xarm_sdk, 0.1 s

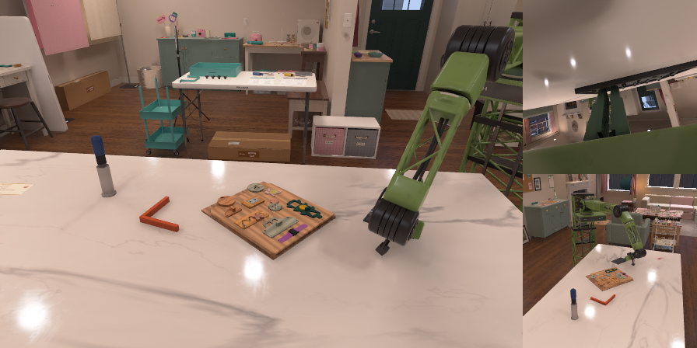R 858 127 11, -77 -32 -55, 38 -92 0, 6. Base. Camera 1653 574 593, -49 -74 -45, -83 55 0
arm.set_servo_cartesian([858.1, 127.2, 10.6, 179.7, 56.8, 22.4])
arm.set_gripper_position(49)
base.move(0.0, 0.0, 0.0)

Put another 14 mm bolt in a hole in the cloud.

arm.set_servo_cartesian([858.9, 126.5, 23.0, 179.7, 56.7, 22.4])
arm.set_gripper_position(1)
